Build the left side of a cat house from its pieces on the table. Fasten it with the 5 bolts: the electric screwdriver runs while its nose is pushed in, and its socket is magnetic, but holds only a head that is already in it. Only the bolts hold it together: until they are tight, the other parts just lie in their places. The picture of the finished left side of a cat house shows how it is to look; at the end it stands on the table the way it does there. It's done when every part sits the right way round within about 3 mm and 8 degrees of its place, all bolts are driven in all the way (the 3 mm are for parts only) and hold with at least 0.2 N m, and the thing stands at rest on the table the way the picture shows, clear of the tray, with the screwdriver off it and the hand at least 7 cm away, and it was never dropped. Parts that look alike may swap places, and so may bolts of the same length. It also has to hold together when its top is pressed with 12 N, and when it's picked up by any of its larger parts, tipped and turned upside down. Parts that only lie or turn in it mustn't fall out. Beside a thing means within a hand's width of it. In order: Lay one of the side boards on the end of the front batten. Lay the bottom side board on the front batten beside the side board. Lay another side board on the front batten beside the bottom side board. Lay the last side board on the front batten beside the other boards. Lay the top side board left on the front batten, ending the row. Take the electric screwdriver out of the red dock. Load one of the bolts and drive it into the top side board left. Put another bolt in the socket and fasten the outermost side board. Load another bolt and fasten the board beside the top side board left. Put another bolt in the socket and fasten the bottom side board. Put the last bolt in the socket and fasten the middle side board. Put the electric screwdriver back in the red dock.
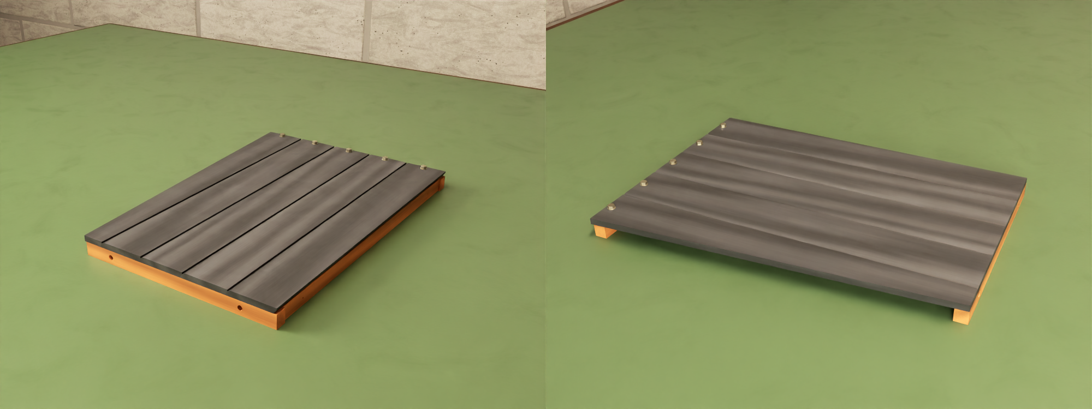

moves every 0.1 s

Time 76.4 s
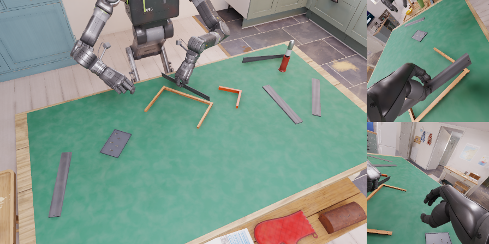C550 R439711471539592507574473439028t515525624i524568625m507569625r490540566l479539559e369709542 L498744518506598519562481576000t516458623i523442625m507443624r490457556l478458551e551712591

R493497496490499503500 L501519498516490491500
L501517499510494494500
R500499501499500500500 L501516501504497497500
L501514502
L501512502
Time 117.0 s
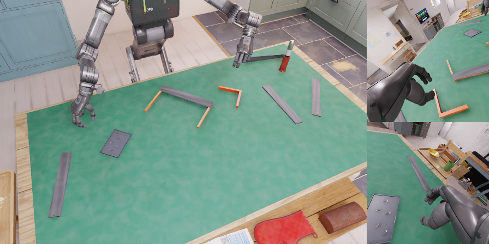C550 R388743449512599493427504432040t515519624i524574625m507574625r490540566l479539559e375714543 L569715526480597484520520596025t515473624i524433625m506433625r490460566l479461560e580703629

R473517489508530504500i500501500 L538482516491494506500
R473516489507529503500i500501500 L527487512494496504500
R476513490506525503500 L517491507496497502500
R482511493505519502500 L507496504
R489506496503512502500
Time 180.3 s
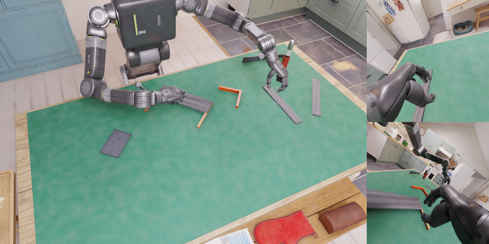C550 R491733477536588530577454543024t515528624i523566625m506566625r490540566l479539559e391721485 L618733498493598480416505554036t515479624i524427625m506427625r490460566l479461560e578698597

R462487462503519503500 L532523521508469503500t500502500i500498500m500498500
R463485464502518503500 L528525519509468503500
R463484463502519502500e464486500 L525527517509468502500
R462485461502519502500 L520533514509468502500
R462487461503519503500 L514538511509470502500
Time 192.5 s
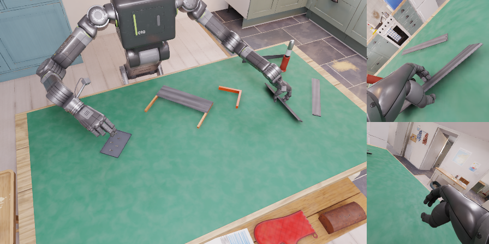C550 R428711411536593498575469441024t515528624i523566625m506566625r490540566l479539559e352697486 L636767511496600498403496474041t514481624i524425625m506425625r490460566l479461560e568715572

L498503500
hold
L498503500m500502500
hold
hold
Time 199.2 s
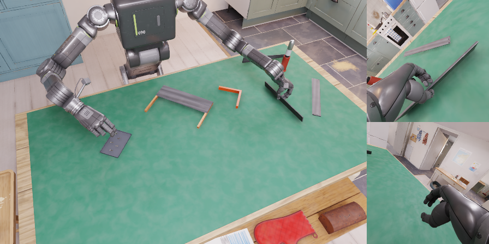C550 R428711411536593498575469441024t515528624i523566625m506566625r490540566l479539559e352697486 L637763512495600498403495475013t515468624i524439626m506440626r490460566l479461559e569713573

Lt501496499i500503499m500502499
Lt501490497i499505498m500505497r500500498l500500498
L500499500t502485495i498508498m500508497r500500497l500500497
Lt501484495i499508498m499508497l501500497
Lt501488496i499508497r500500497l501499497
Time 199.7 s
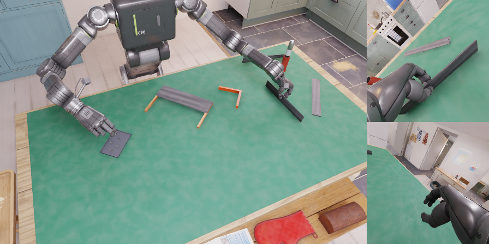C550 R428711411536593498575469441024t515528624i523566625m506566625r490540566l479539559e352697486 L637763512495600498403495474001t515460623i523443625m506445624r490460563l479461556e569713573

Lt501488495i499509496m499506497r500500497
Lt501487495l500500498
L499499500i498509497r500500497l500500498
L499497500l500500498
L500495500r500499497l500499498
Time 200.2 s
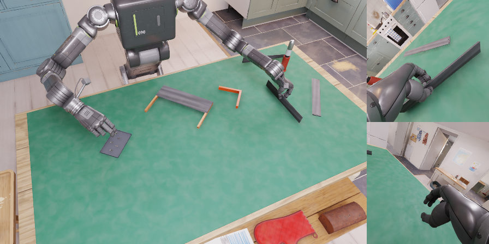C550 R428711411536593498575469441024t515528624i523566625m506566625r490540566l479539559e352697486 L637762512495600498403495475000t515460623i523444625m505446624r490460559l479460553e569713572

L500493500m500506497
L501492500r500499498l500499499
L501491500r500499499
L501493500r500499499l500499499
Lr500499499
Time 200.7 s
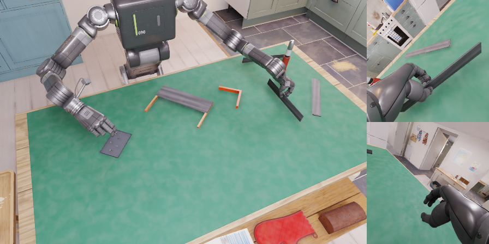C550 R428711411536593498575469441024t515528624i523566625m506566625r490540566l479539559e352697486 L638759512495600498403495475000t515460623i523444625m506446624r490458557l479458551e570712572

L499498501r500499499
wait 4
Lt502487496
hold
hold
Lm500507497
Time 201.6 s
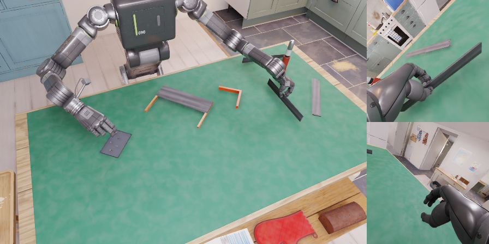C550 R428711411536593498575469441024t515528624i523566625m506566625r490540566l479539559e352697486 L638759512495600498403495475001t515460623i523444625m506445624r490457556l479458551e570712572

hold
hold
hold
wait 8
R502499504498498499500 L500497501
R505498507497496497500t500499500i501501500 L499495501
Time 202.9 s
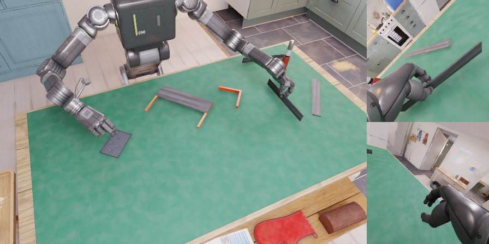C550 R429711411537593497575469442024t515528624i523566625m506566625r490540566l479539559e352698486 L638759512495600498403495475001t515460623i523444625m506445624r490457556l479458551e570712572

R511497513494493494500 L500490501t501488495
R516495517491490493500m500501500 L500485500
R520496520490487492500 L501476501499500501500
R521495519489486491500i500501500 L500469501498502502500
R521495519489485490500e507515504 L498461500495505505500
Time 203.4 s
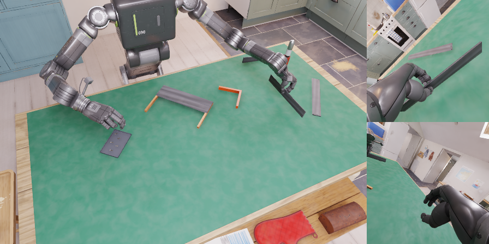C550 R438709418548587492579452462025t515527624i524567625m506567626r490540566l479539559e353703490 L638750512494600497403494475001t515461623i523444625m506446624r490457556l479458551e572710573

R521494519489485490500t500499500m500501500 L493457498491508508500e510487512
R521494519489485490500 L484454495487512512500
R520495519489486491500i500501500 L474457491485514515500
R520497519489486491500 L464465488484515517500
R521497518488486491500t500499500 L458474485484515518500i499507497
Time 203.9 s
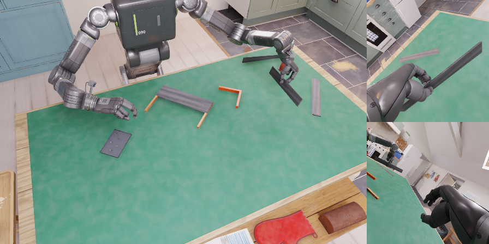C550 R449706428564576489576435493027t515526624i524568625m506568626r490540566l479539559e359711491 L628730507472594480404471498001t515461623i523444625m506446624r490457556l479458551e575706578

R522497517488485490500 L454482483484514518500m500507496
R521496515489486491500m500501500 L453488483485512518500
R521496515489486491500 L450492482486511518500
R522496517489486491500i500501500 L448496482487510517500e488517498
R522497517489485491500 L447497481487510517500e492512506
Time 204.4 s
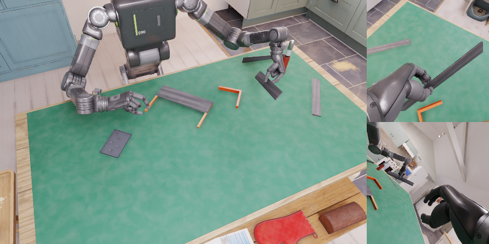C550 R461704436577563493562426525029t515525624i524569625m506569626r490540566l479539559e370719490 L602724498441574468420447528001t515461623i523445625m507446624r490457556l479458551e570713577

R521497518488485491500t500499501m500501500 L449497481488509517500
R520497518488486491500 L449496482488509517500
R519496518488486491500t500499500 L449497482488508518500
R519495517489486491500 L448498483488508518500
R520495518489486491500i500501500 L448499483489507518500
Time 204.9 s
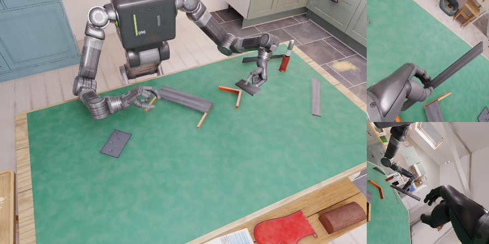C550 R472702445587549502541426554031t514524624i524569625m506570626r490540566l479539559e383722487 L575722489418545466443435550000t515461623i523445624m507446624r490457556l479458551e562722575

R521495517489486491500 L449497482489507518500
R522495516488486491500t501499500m500501500 L449497481489507518500
R522496515488486491500 L448496481489507519500t502487495
R521497515489487491500 L448497482490507519500
R521499513491489493500 L447497481491506519500
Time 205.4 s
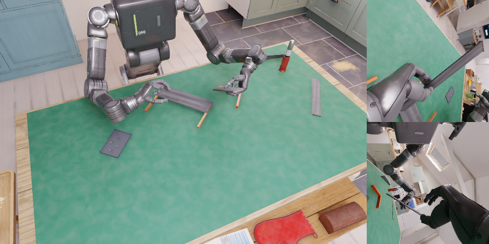C550 R484700453592537515514435574032t515523624i524570626m506571626r490540566l479539559e397721484 L548719479405511471472432568000t515461623i523445625m507446624r490457556l479458551e547733569

R520501511493492495500e519494495 L446496481491506519500m499507496
R520503509 L444496481491506519500
R518503508 L443497481491506519500e468512495
R517504508500500500500 L445498482492505519500e480509504
R515505507 L451498485494504518500e490506507
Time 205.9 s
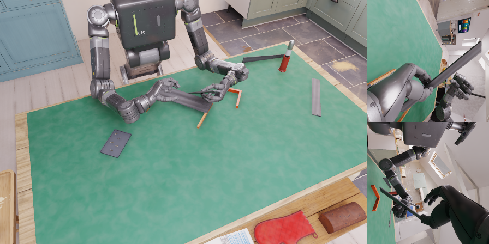C550 R494701458592534519506439579033t515523624i524570626m506571626r490540566l479539559e405720483 L520716470405475482501438579000t515461623i523445625m507446623r490457556l479458551e531739565

R513504505 L462498489495503515500e495503506
R509502503 L474498492497502510500e499501503
R504500502 L487498496498501505500
hold
hold
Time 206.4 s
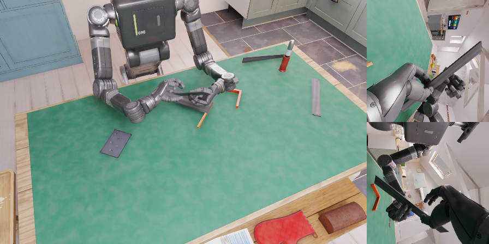C550 R498703459592534519506439579033t515523624i524570626m506571626r490540566l479539559e407721484 L508715466410459487514444581000t515461623i523445625m507446623r490457556l479458551e529740566

hold
hold
hold
hold
hold
Lm499508496
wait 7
Lt501488496
hold
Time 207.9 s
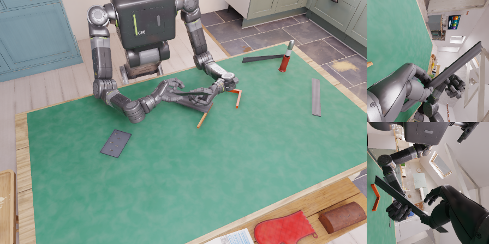C550 R498703459592534519506439579033t515523624i524570626m506571626r490540566l479539559e407721484 L509715467410459487514444581000t515461623i523445624m506446623r490457556l479458551e529740566

hold
Lt501487495i499506498m499507496
hold
hold
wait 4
Li499507497
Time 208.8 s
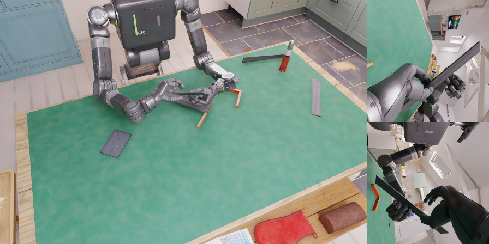C550 R498703459592534519506439579033t515523624i524570626m506571626r490540566l479539559e407721484 L509715467410459487514444581000t515461623i523444625m506446623r490457556l479458551e529740566

R506501502501498499500
R515503504502497499500
R520504505502497499500
R518504504 Li498506498
R514503504
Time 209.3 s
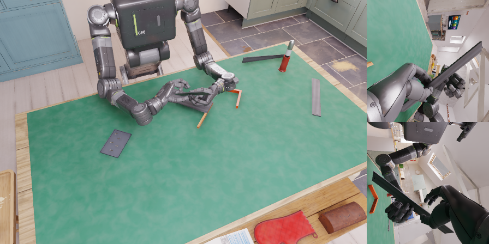C550 R504704460592532523503437578033t515523624i524570626m506571626r490540566l479539559e413720484 L509715467410459487514444581000t515461623i524445624m506446623r490457556l479458551e529740566

R511502504t500502500i500498500m500498500
R508501503t500505500i500495500m500495500 Li499507497
R505501502t500506500i500494500m500493500
R503500502t500509500i500494500
R502500501t500504500i500494500m500494500
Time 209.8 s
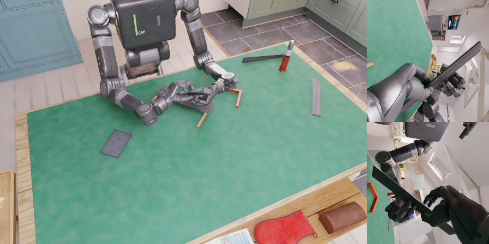C550 R509706461592532523503437578020t515529624i524564626m506564626r490540566l479539559e416719484 L509715467410459487514444581000t515461623i523445624m506446623r490457556l479458551e529740566

Rt500504500i500495500m500495500
Rt500501499i499498499m500498499
R500499501t500507498i499496499m500497498r500500499l500500499
Rt501512496i499494498m500494497r500500497l501500497
Rt501518494i499491497m500492496
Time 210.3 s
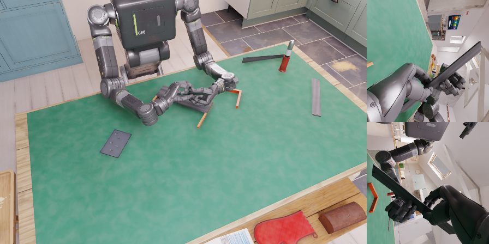C550 R509706461592532523503437578005t516538623i523557624m506558624r490540565l479539558e417719484 L509715467410459487514444581000t515461623i523445624m506446623r490457556l479458551e529740566

Rr500500497l501501497
Rr500500497l500500497 Li499506498
Ri498493498m499495499l500500498
Rr500500497l500500498
Rm499494498r500501497l500501498
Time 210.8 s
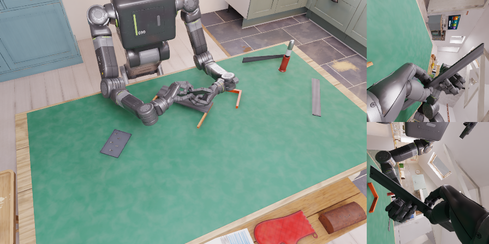C550 R509706461592532523503437578001t516540622i523556625m506556624r490540560l479539554e417719484 L509715467410459487514444581000t515461623i524445625m506446623r490457556l479458551e529740566

Rt501513495i499492497
Rm500494497r500501498l500501498
Rr500501498
Rl500501499
Ri499492497r500501499
Rr500501499
Rl500501500
Rt501514495r500501499
hold
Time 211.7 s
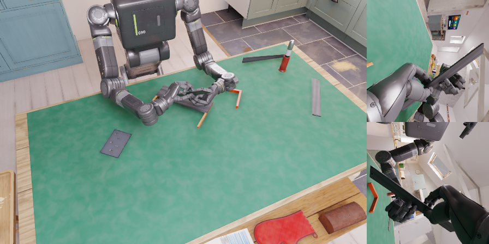C550 R509706461592532523503437578000t516540622i524556625m506555624r490543556l478542551e417719484 L509715467410459487514444581000t515461623i524445625m506446623r490457556l479458551e529740566

hold
hold
hold
Rt502514495
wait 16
Li498507497
hold
hold
Rt501514494i498491497 Lt502488495
Li499506498
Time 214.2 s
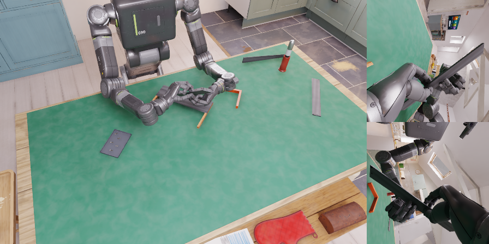C550 R509706461592532523503437578000t516540623i523556625m506555624r490543556l478542551e417719484 L509715467410459487514444581000t515461623i523445624m506446623r490457556l479458551e529740566

hold
hold
Lt502487496
hold
Li499507498
Lm500508496
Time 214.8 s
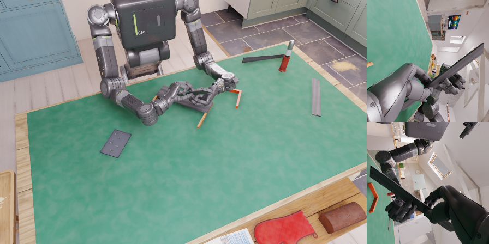C550 R509706461592532523503437578000t516540623i523556625m506555624r490543556l478542551e417719484 L509715467410459487514444581000t515461623i523445625m506446623r490457556l479458551e529740566

hold
Li499507497
hold
Lt502486495
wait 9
Lt502487495
Lt501494498i499503499m499504498
Lt500501500i500499500m500499500
hold
Lt500501500i500498500m500498500
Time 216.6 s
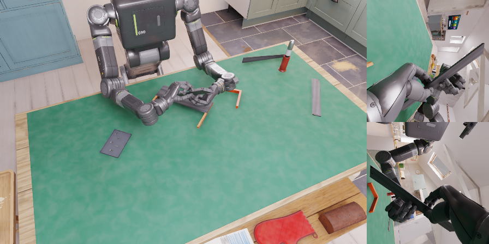C550 R509706461592532523503437578000t516540623i523556625m506555624r490543556l478542551e417719484 L509715467410459487514444581003t515463624i524444625m507445624r490457556l479458551e529740566

Lt500502500i500498500m500498500
Lt500503500i500497500m500497500
Lt500505500i500495500m500495500r500502503l500501501
Lm500495501r500502506l500502505
Lt500504500i500497500m500496501r500502506l500501504
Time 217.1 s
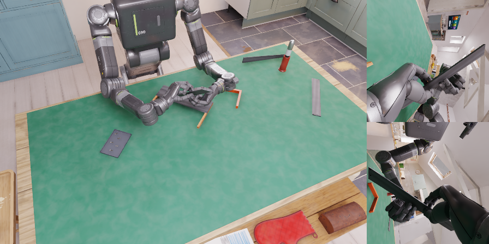C550 R509706461592532523503437578000t516540623i523556625m506556624r490543556l478542551e417719484 L509715467410459487514444581013t515467624i524439625m507439624r490459559l478459553e529740566

Lr500500503l500501503
L500499501t500506501i500494501m500493501r500500502l501502503
L501500500r500500502
L504501501i500495500l501501502
L507502501t500502500r500500502l500500501
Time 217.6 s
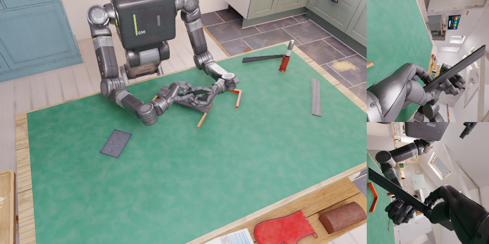C550 R509706461592532523503437578000t516540623i523556625m506556624r490543556l478542551e417719484 L509715467410459487514444581027t515474625i524432626m507432625r490460564l479462558e529740566

L512503503500500499500r500500502
L517505504499500497500l500500501
R498502504500499502500 L523507504496501492500l500499501
R496507510500498505500 L526507503492502487500
R494514519500496511500 L529504502489503480500l500499501
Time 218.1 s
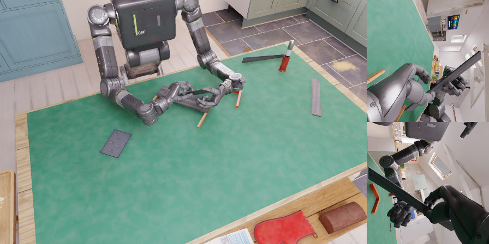C550 R509707463590535524504437578000t516540623i523556625m506556624r490543556l478542551e416720484 L519719468406468490510447584028t515474624i524432625m507431625r490460566l479461559e536738566

R492521529501494517500 L530501503487503475500
R490527536501492522500m500494498e484505501 L530498503486504473500
R489532540501492525500 L531496503485504472500
R489534540501491526500 L532492502485504472500
R490534538501491527500m499493497 L532490502485504472500
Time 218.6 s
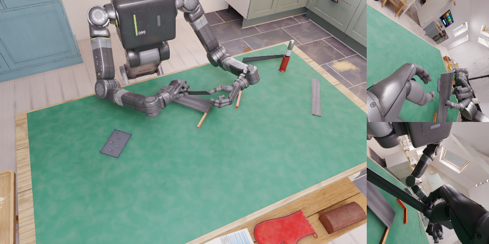C550 R504723481568565535517440578000t516540623i523555625m507556624r490543556l478542551e410723486 L535720469401511499496469595028t515474624i524432625m507431625r490460566l479461560e550729562

R490536534501490528500 L531489502486504472500
R490539531501491528500 L530488502486504472500
R493540526501491525500 L530487502486504471500
R496540520501493522500 L530487501486503471500
R499534513501495516500 L530488501486503472500
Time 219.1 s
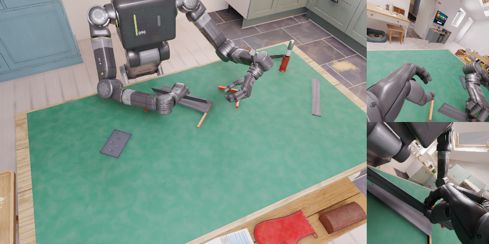C550 R499744495528585544530449580000t515540623i523555625m506556624r490543556l478542551e414722486 L552716469418557497494496600028t515474624i524432625m507431625r490460566l479461560e560720561

R500528508500497510500 L530488502486504472500
R501520503500498504500 L528488502486504472500
R499516501 L529488502486504471500
R498512500 L528488503486503472500
R498509500 L527489504487503474500
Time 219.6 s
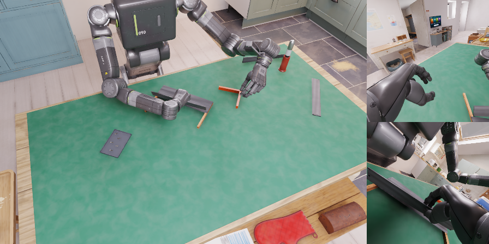C550 R498755497518587545532451581000t515540623i523555625m506556624r490543556l478542551e417723488 L569712469453587483505522597028t515474624i524432625m507431625r490460566l479461560e567713564

R499505500 L522492503490502478500
L515494502493502484500
Rt502514495 L507496501496501491500
L502497501
Rm500493496 L500498501499500499500
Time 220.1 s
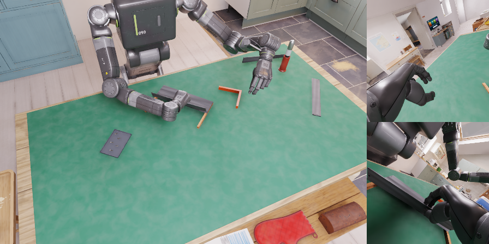C550 R498757497518587545532451581000t515540623i523555625m506556624r490543556l478542551e418723488 L577710470474593474514531594028t515474624i524432625m507431625r490460566l479461560e569712567

hold
hold
Rm499494497
L498499500
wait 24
Rt502515494
hold
hold
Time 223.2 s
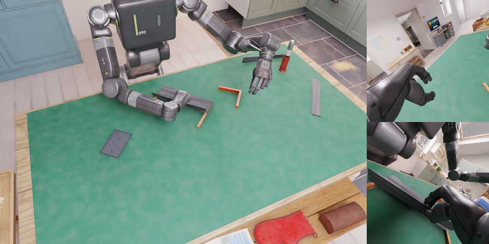C550 R498757497518587545532451581000t516540623i523555625m506555624r490543556l478542551e418723488 L577710469474593473514531594028t515474624i524432625m507431625r490460566l479461560e569712567

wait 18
R500501500499502502500
R502503499497504504500
R502505499496504504500
R501505499
R500505499
